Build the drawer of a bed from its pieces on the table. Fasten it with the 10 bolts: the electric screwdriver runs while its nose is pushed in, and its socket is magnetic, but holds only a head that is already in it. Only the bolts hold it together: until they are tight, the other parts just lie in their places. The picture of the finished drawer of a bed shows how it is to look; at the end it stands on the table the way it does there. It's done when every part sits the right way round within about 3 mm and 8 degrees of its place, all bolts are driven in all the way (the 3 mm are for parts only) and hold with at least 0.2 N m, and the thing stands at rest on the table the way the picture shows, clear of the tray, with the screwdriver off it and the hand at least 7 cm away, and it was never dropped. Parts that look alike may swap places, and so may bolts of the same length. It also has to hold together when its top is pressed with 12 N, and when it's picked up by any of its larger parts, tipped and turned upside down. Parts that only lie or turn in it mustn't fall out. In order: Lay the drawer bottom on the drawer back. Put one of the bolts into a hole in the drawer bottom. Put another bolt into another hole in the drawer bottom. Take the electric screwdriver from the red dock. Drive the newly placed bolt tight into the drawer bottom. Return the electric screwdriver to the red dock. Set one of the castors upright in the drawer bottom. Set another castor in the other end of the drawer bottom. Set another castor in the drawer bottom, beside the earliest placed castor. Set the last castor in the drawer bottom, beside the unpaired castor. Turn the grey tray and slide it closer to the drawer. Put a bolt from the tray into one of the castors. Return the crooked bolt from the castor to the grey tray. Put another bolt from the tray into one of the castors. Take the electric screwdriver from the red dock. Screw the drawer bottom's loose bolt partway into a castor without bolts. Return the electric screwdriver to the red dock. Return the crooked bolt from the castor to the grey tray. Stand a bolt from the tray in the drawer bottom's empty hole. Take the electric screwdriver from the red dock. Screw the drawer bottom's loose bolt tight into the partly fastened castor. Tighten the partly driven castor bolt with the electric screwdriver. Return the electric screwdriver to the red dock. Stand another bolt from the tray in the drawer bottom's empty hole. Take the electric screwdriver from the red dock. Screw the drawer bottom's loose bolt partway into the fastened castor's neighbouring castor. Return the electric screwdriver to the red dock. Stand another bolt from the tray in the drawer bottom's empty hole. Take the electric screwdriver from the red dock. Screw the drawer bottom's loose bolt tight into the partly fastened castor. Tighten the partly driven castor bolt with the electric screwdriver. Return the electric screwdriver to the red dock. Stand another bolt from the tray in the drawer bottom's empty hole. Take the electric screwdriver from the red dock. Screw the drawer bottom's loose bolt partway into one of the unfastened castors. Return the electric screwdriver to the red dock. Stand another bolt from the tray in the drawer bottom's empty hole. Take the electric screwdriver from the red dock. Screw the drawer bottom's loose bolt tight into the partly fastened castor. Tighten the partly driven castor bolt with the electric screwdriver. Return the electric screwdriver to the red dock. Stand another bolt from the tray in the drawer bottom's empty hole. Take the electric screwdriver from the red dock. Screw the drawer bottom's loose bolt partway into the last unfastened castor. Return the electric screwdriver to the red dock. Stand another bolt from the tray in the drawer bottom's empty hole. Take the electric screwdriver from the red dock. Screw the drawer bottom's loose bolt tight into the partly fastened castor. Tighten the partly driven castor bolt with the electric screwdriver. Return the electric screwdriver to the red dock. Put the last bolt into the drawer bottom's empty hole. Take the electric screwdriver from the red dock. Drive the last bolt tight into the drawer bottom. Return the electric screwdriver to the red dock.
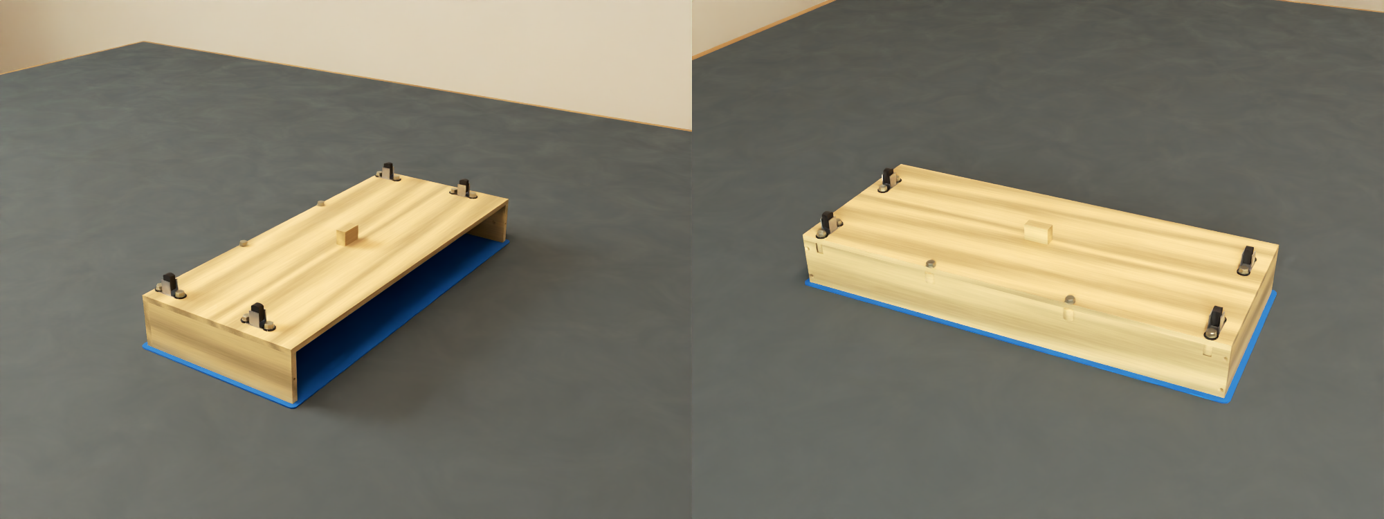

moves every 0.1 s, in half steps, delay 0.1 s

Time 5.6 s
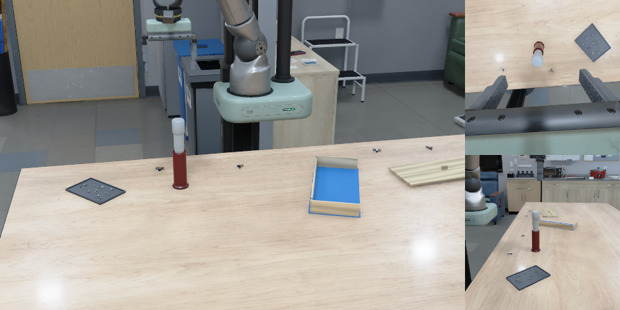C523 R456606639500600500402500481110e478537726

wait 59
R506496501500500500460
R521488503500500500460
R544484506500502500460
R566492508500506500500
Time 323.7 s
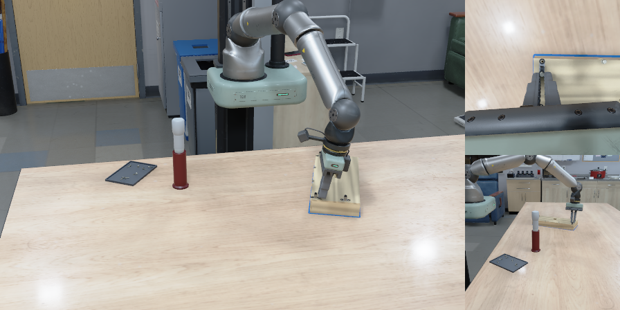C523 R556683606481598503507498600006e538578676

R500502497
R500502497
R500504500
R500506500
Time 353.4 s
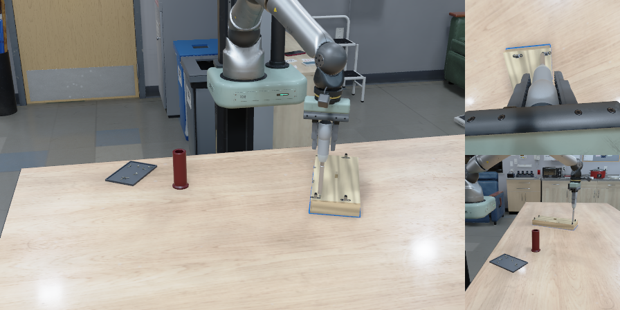C523 R555650606498600500402498517035e515557680

R501500502
hold
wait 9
R502500499
hold
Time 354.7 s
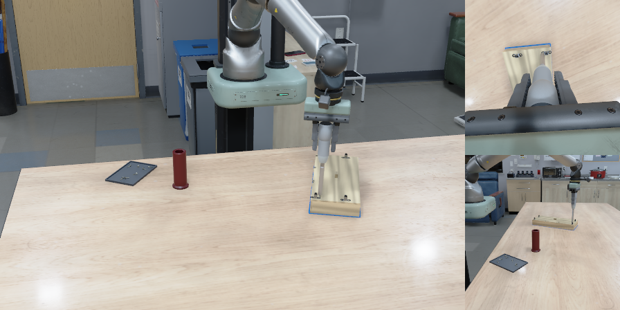C523 R555650606498600500402498517035e516557680

hold
hold
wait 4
R500500500
hold
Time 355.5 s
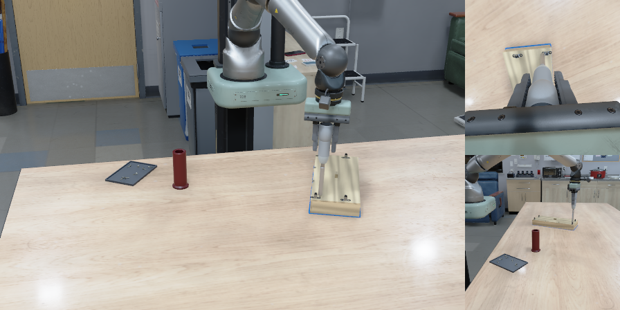C523 R555650606498600500402498517035e516557680

hold
hold
hold
hold
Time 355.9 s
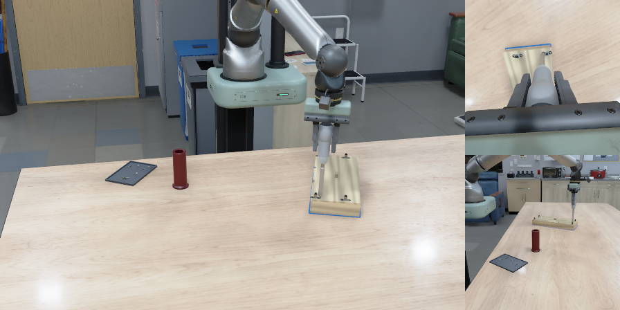C523 R555650606498600500402498517035e516557679

hold
hold
hold
hold
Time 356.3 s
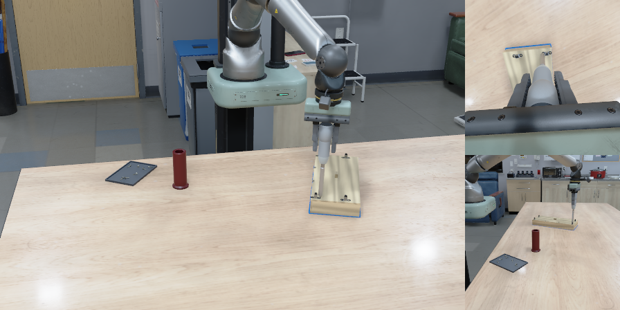C523 R555650606498600500402498517035e516557679

R497500500
hold
R494498499499500498500
hold
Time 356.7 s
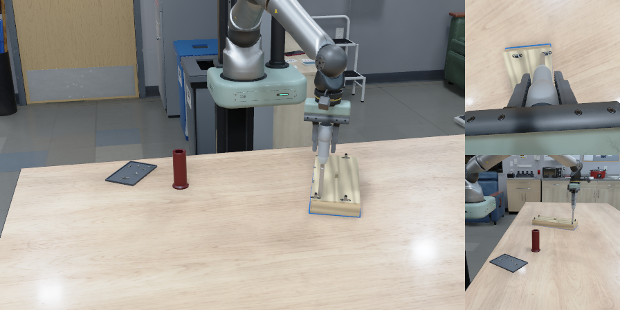C523 R555650606499600500402499517035e515557680

R496498498500500500500
R496500498
R494500499502508499500
R497502500500522500500
